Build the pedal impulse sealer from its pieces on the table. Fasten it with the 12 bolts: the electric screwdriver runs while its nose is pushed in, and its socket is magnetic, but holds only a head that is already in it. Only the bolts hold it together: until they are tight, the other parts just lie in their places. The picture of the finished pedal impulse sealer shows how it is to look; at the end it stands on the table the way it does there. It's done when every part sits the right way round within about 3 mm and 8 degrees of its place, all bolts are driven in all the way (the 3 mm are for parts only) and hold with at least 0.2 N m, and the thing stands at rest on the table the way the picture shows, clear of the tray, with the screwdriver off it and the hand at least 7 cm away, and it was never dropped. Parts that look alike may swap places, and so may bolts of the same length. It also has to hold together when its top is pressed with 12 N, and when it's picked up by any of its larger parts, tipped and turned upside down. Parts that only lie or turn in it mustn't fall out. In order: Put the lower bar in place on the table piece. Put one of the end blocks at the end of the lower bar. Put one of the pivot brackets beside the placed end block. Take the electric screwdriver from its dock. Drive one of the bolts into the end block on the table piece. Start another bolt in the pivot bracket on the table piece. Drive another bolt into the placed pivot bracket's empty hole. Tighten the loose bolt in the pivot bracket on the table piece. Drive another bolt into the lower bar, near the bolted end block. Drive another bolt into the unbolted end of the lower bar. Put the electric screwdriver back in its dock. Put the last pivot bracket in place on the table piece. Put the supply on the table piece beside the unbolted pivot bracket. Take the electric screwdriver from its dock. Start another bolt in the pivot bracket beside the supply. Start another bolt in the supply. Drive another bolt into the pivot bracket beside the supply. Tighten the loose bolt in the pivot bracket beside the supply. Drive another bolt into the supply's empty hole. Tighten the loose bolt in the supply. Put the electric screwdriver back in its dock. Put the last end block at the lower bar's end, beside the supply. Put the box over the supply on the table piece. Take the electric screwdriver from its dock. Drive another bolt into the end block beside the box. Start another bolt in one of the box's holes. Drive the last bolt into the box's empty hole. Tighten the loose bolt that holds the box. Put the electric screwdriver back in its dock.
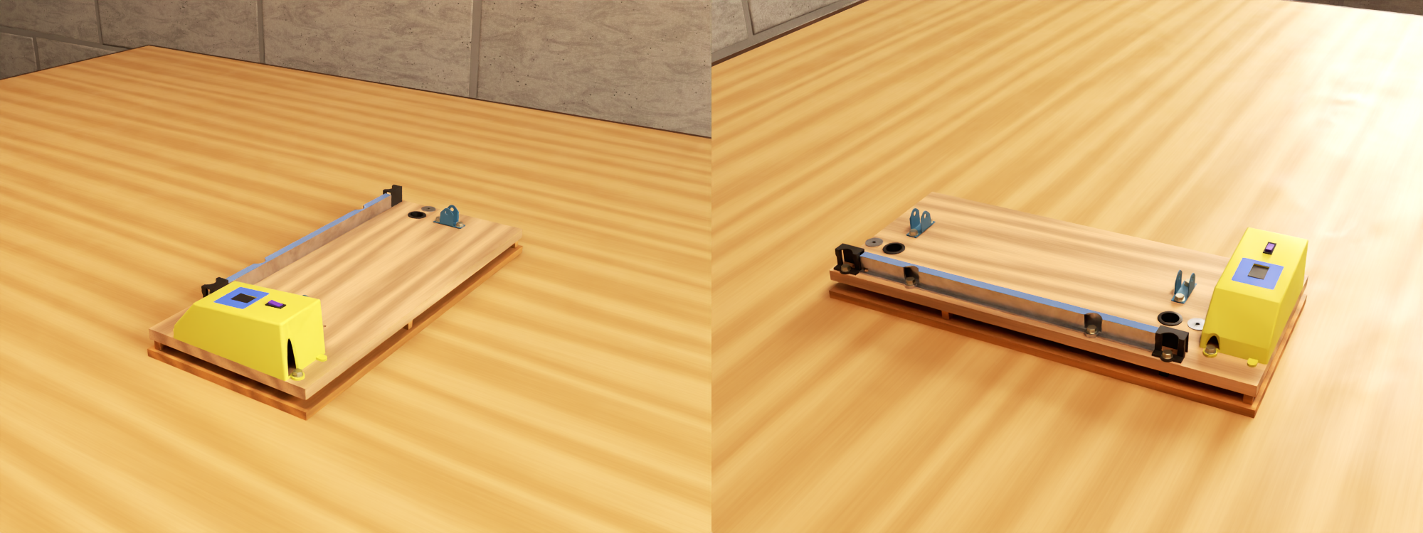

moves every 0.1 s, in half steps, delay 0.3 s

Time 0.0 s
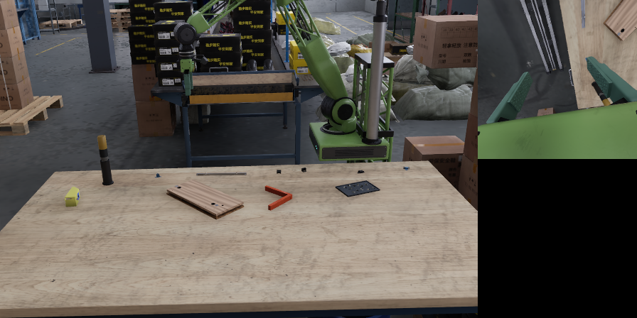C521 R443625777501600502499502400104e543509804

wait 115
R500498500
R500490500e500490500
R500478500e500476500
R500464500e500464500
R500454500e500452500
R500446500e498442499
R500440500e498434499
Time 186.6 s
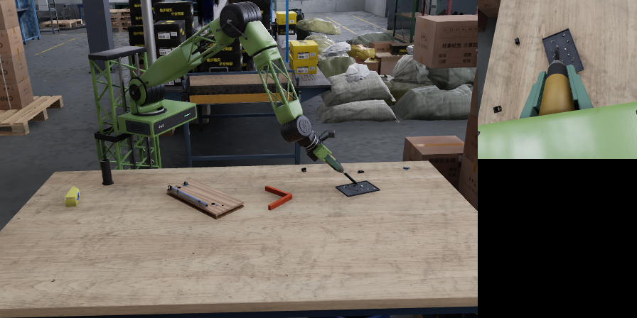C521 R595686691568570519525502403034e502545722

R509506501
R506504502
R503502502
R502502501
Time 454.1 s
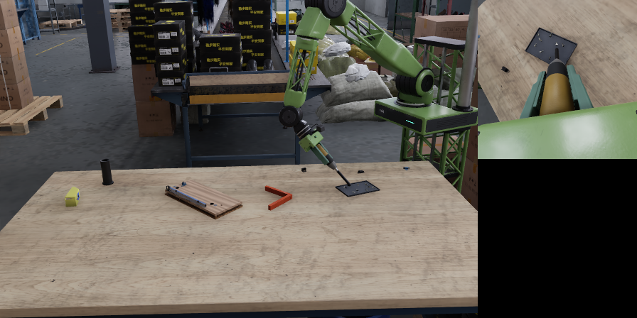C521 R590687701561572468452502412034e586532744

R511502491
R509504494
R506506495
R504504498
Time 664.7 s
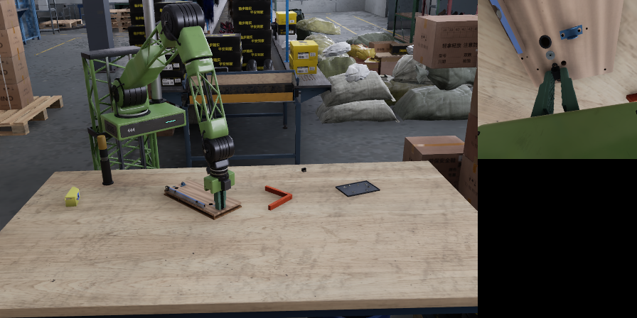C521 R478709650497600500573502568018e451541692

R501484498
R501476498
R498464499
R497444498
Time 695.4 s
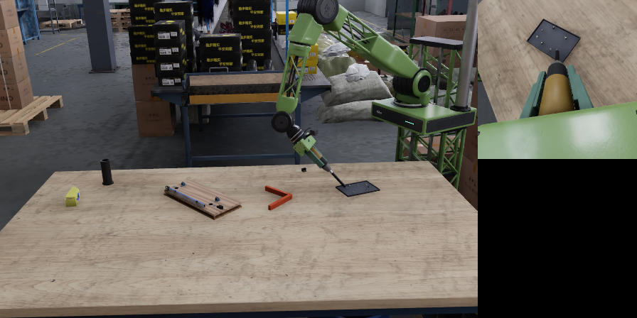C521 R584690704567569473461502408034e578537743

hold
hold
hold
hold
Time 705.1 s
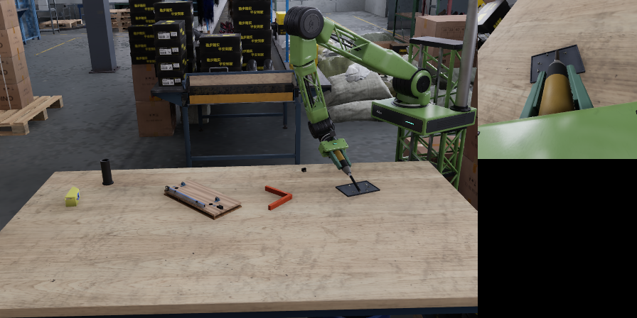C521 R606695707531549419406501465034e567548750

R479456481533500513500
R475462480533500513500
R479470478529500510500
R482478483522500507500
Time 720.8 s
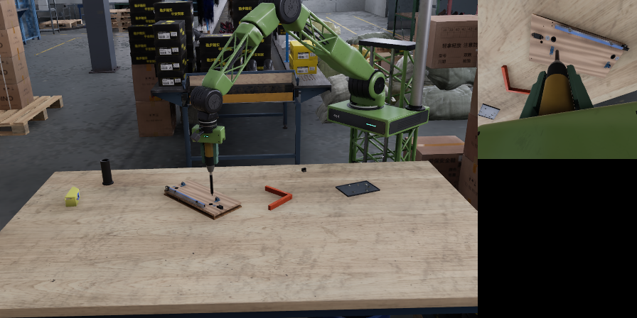C521 R470669667501600501405501530034e539533724

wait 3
R502500497
R503502492
R504508491
R505512489
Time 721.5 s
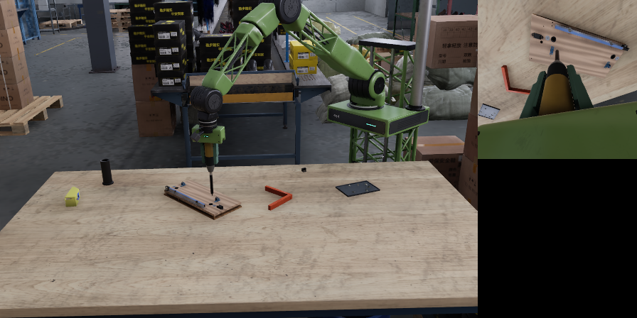C521 R470669667501600501405501530034e539533723

R508512488
R508512488
R506510495
R506506499
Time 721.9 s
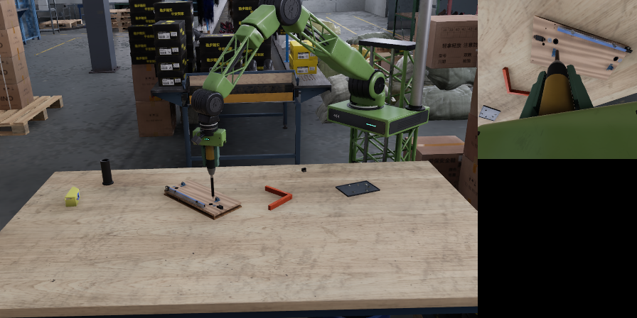C521 R472672665501600501405501530034e539535721

R505502503
hold
hold
hold
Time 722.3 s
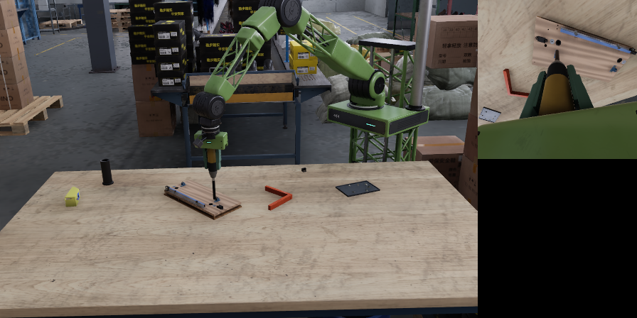C521 R473674664501600501405501530034e539536721

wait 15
R502500501
hold
R500500500
R500502500
hold
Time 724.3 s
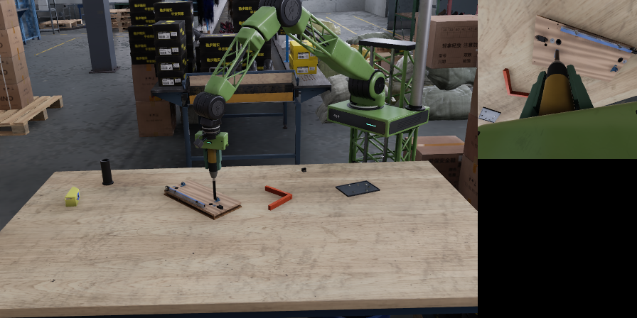C521 R473674665501600501405501530034e539536721

R502500501
R502500501
R500502500
R500502500
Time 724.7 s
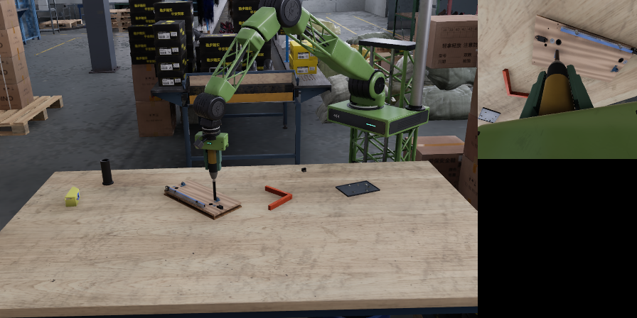C521 R473675665501600501405501530034e539536720

R500502500
R500502500
R498502499
R500498500
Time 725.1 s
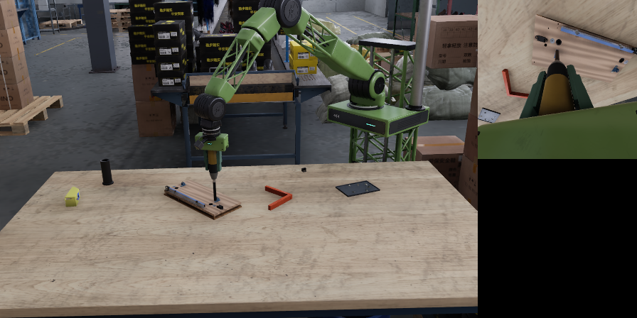C521 R473676665501600501405501530034e539537720

hold
hold
hold
hold
hold
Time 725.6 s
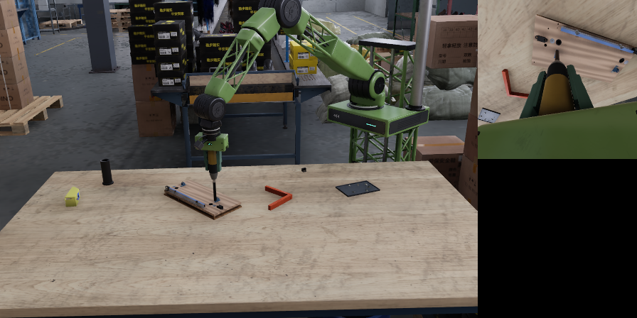C521 R473676665501600501405501530034e539537720

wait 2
R499500502
hold
R497502501
R499502497
R501500496
R503500495
R506500499
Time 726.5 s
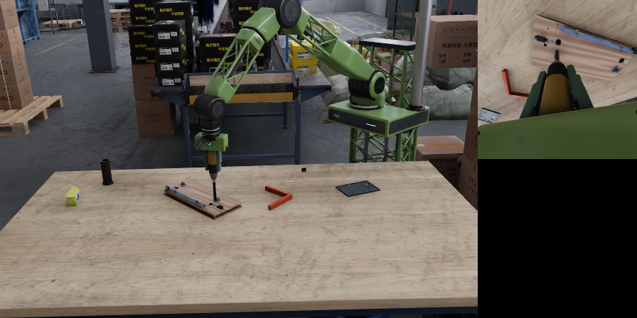C521 R473676665501600501405501530034e539537720

R503500502
R502500504
R501498503
R499498502
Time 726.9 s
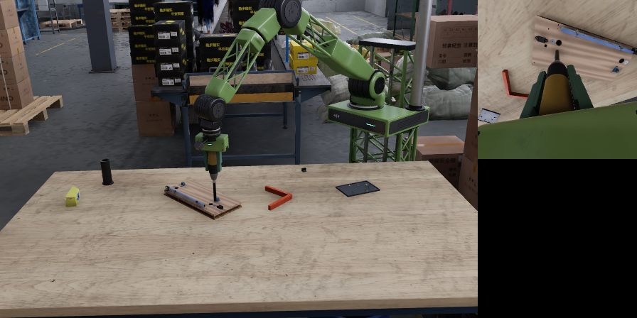C521 R473676664500600501405500530034e539537720

hold
R498498499
hold
R501498498
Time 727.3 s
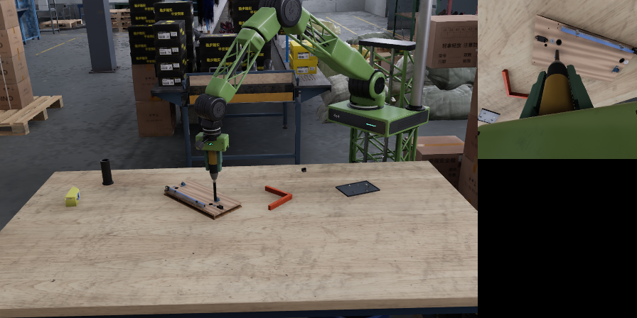C521 R473676665501600501405501530034e539537720

R501498498
R501498498
R503498499
R502498501
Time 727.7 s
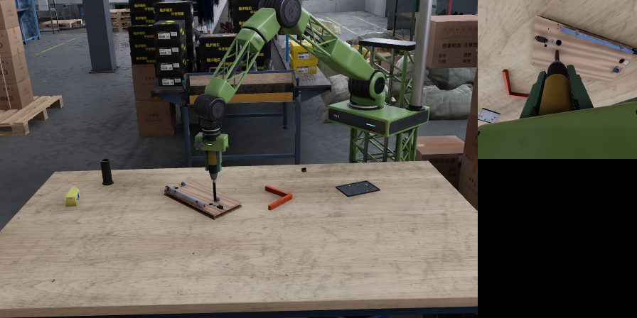C521 R473676664501600501405501530034e539537720

R501500503
R499502502
R500504500
R500506500
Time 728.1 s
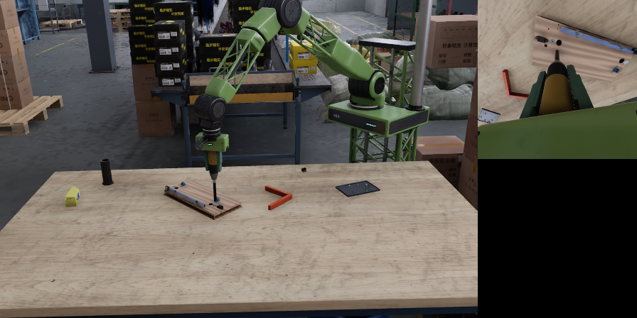C521 R473676664501600501405500530034e539537720

hold
R500506500
hold
R500508500
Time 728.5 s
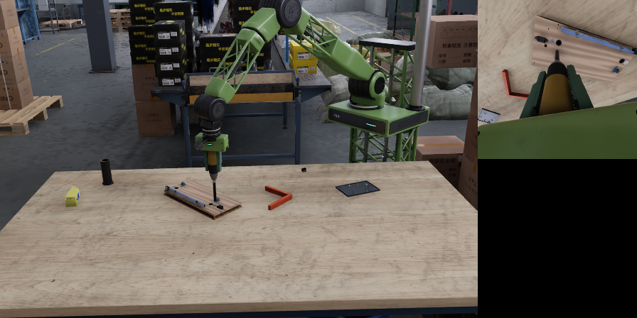C521 R473676664501600501405501530034e539537720

hold
hold
hold
hold
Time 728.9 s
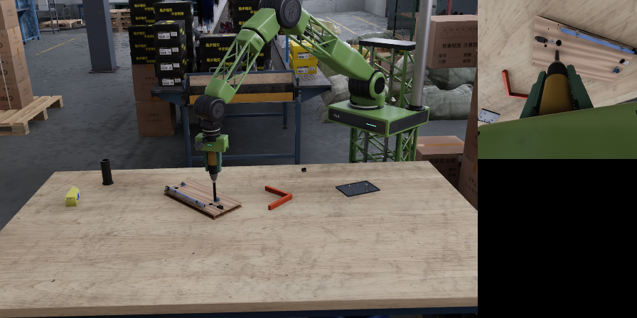C521 R473677664501600501405501530034e539537720

hold
hold
hold
R500504500
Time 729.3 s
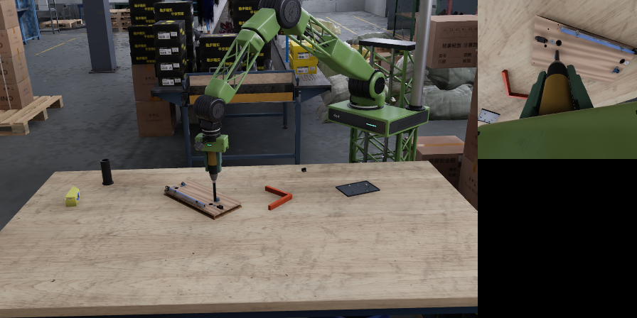C521 R473677664501600501405501530034e539537720

R500502500
R500498500
R500498500
R500498500
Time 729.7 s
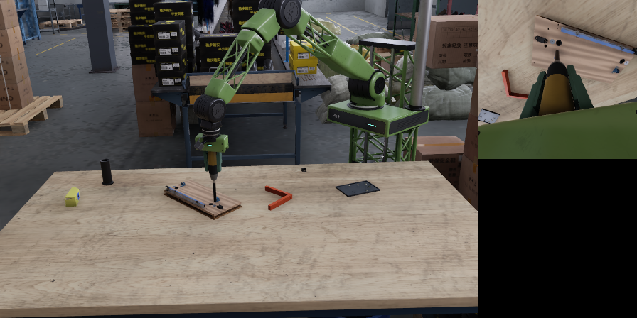C521 R473676664501600501405501530034e539537720

hold
hold
hold
hold
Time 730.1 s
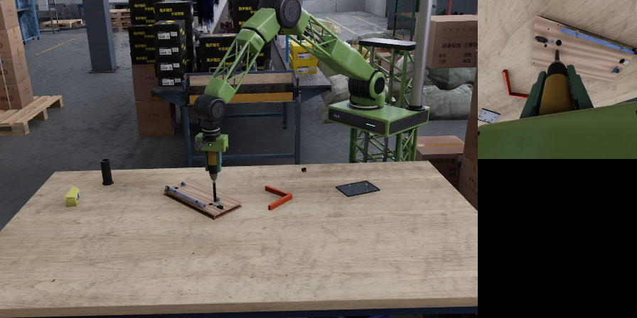C521 R473676664501600501405501530034e539537720

hold
hold
hold
hold
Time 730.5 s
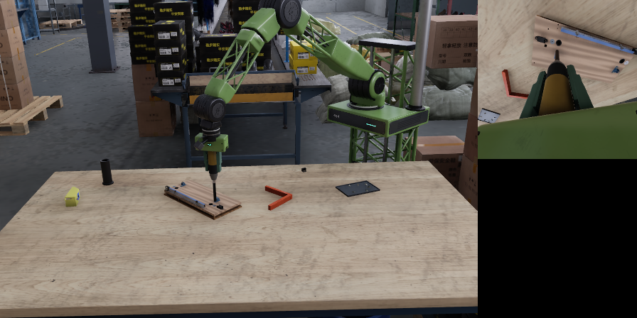C521 R473676664501600501405501530034e539537720

hold
hold
hold
hold
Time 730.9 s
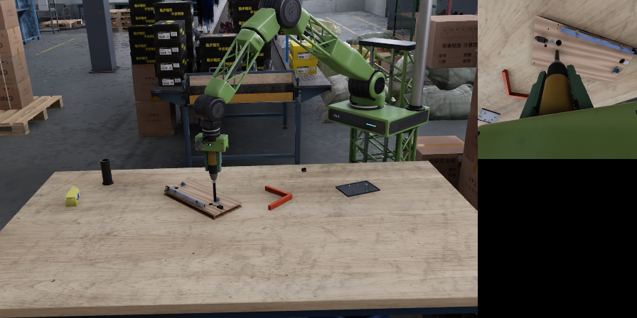C521 R473676664501600501405501530034e539537720

hold
hold
hold
hold
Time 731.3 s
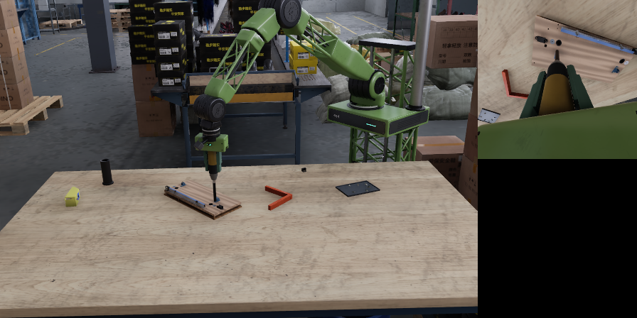C521 R473676664501600501405501530034e539537720

hold
hold
hold
hold
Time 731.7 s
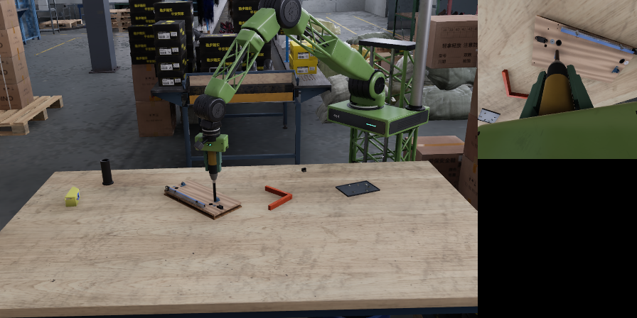C521 R473676664501600501405501530034e539537720

hold
hold
hold
hold
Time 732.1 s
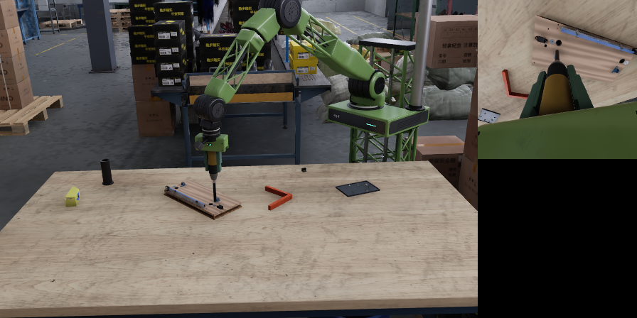C521 R473676664501600501405501530034e539537720

hold
hold
hold
hold
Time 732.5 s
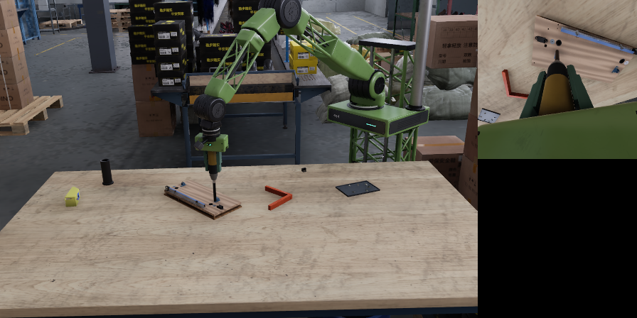C521 R473676664501600501405501530034e539537720

hold
hold
hold
hold
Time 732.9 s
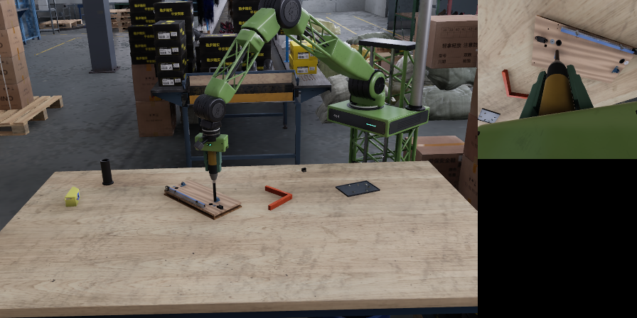C521 R473676664501600501405501530034e539537720

hold
hold
hold
hold
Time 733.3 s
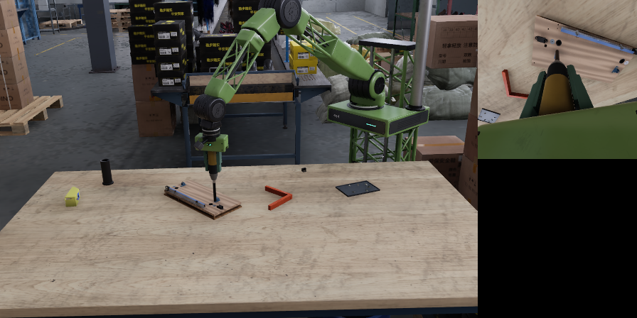C521 R473676664501600501405501530034e539537720

hold
hold
hold
hold
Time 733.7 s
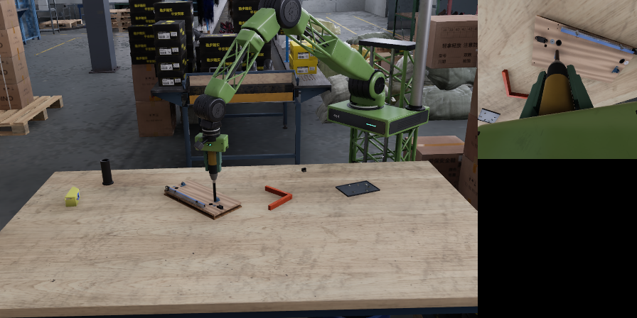C521 R473676664501600501405501530034e539537720

hold
hold
hold
hold
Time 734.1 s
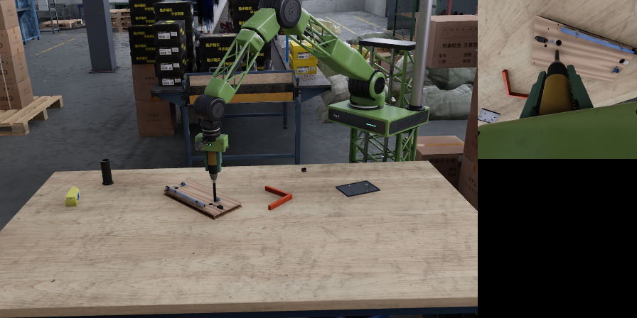C521 R473676664501600501405501530034e539537720

hold
hold
hold
R498498499
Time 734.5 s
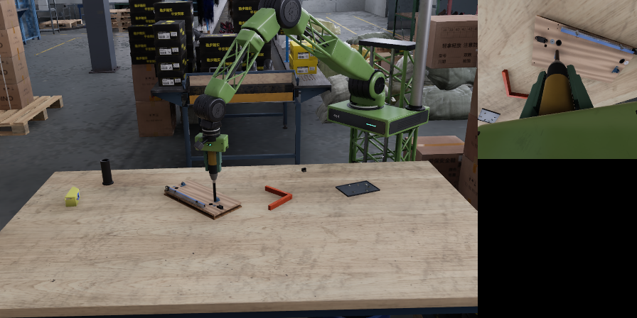C521 R473676664501600501405501530034e539537720

R497496498502500497500
R493496495505500496500
R493498493506500495500
R491498492508500491500
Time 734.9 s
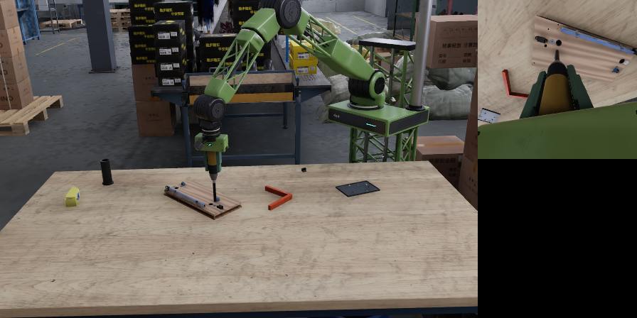C521 R472676664503600502405502530034e538538720

R490498490510500490500
R489500488511500488500
R487500487510500490500
R488500489510500490500
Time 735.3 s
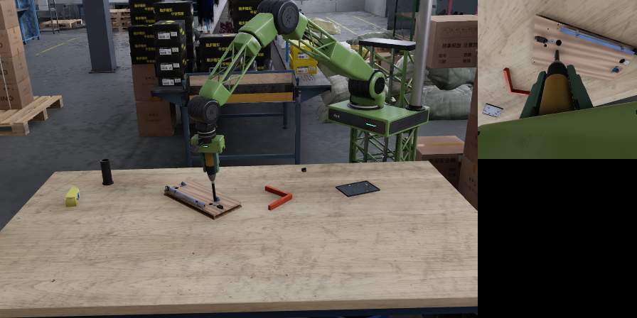C521 R470676662510599509405507531034e536544717

R490500490508500491500
R490502490507500493500
R491502492507500493500
R491502492506500495500
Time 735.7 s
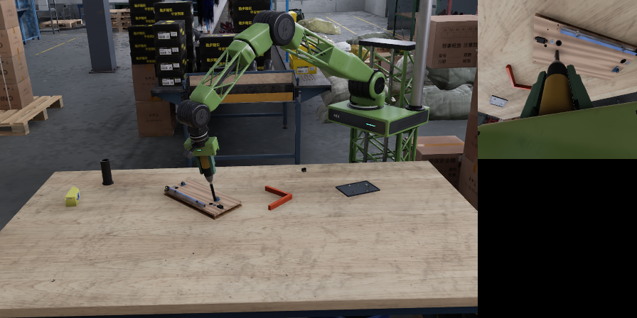C521 R468676660518597516406512531034e532554713

R490502490506500495500
R490504490506500492500
R488506492506500492500
R490504493505500496500
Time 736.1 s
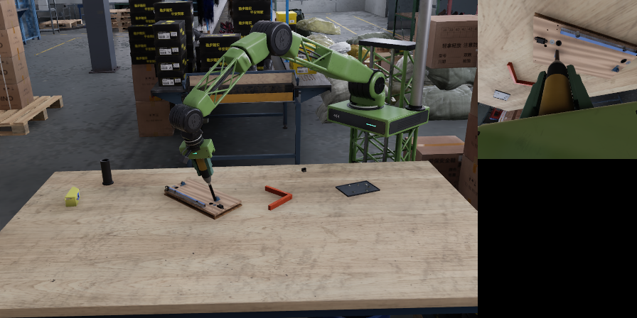C521 R467676659524595522407516532034e529563710

R493498493504500498500
R495496494502500497500
R495496497502500497500
R496490499500500500500
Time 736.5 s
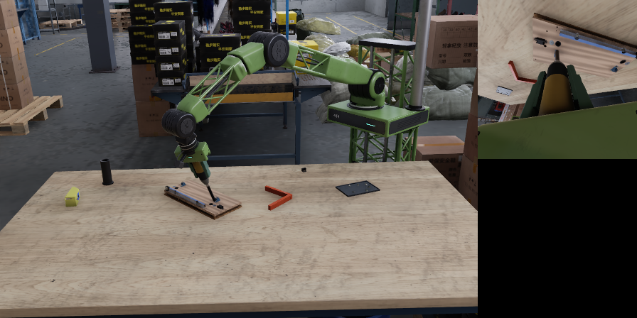C521 R464677657529592527408519533034e526571708

R498484499
R503476502498500503500
R511470505496498502500
R532474517492498502500
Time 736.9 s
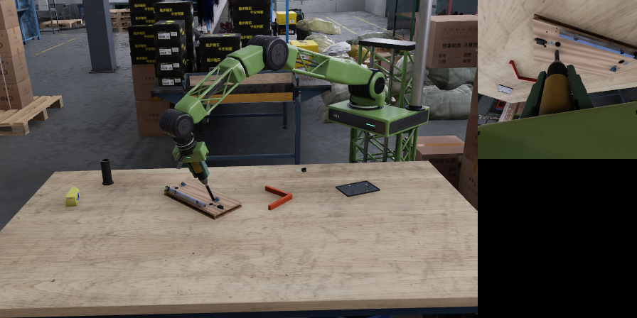C521 R464675656529592527408519533034e526572708

R552488526488498504500
R565496532481496506500
R566500531473494508500
R568502532468492507500
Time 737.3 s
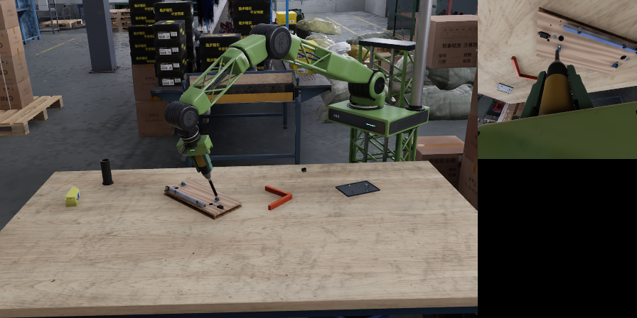C521 R472672661526595520407519530034e531557712

R571502534467492509500
R576502535467492509500
R576504535466492508500
R569506530468494507500
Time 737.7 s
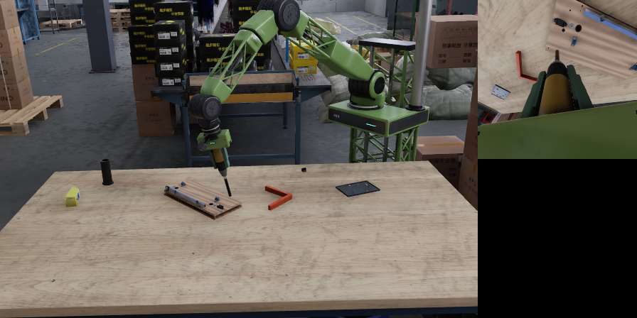C521 R488674668518598498404519520034e540534722

R560504529471494507500
R554500527474494506500
R546500524479496505500
R543502519482496505500
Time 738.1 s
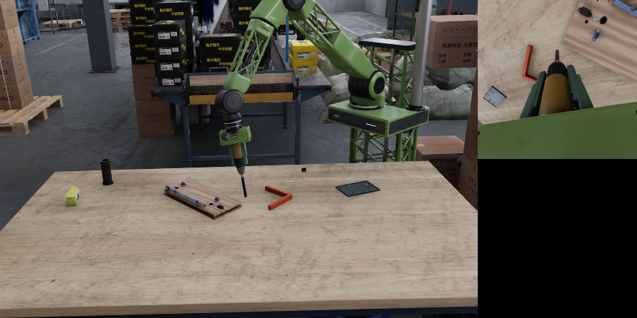C521 R501675673514597478402517511034e546520730

R541502518482496505500
R540502520483496503500
R536504518483494503500
R535504516482494505500
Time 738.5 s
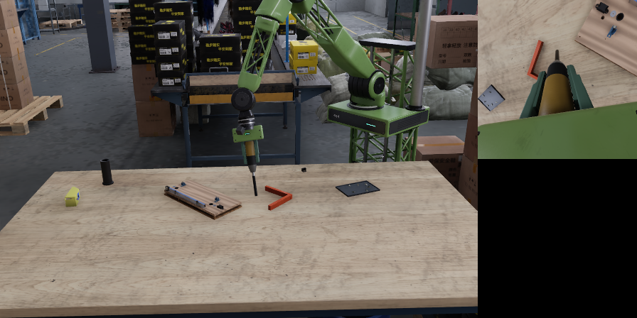C521 R512676678510592462401513506034e549515735

R536500518482496505500
R540500520482496505500
R544502520479496505500
R549502524477496506500
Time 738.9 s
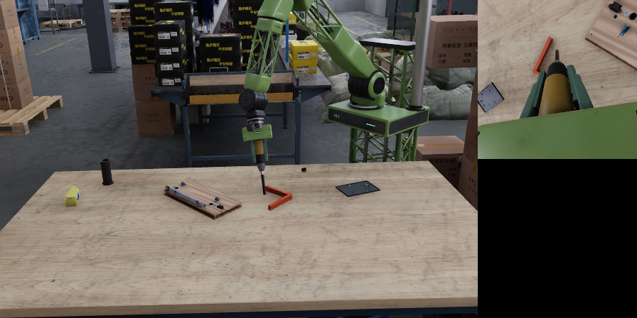C521 R520677682509587452401511501034e549513738

R555502526476494508500
R556502528476494508500
R556504528479494505500
R550504527486496503500
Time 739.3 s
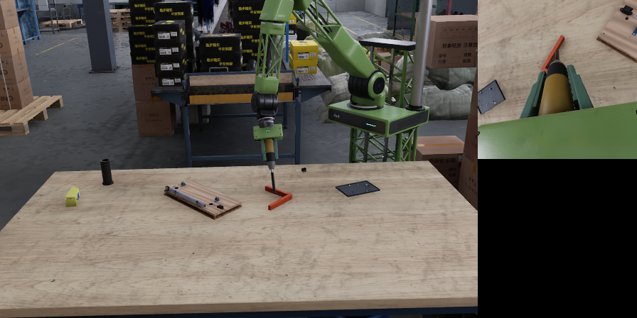C521 R531677686507578438400505496034e547513740

R538502519492498502500
R525500512494498501500
hold
R503500499
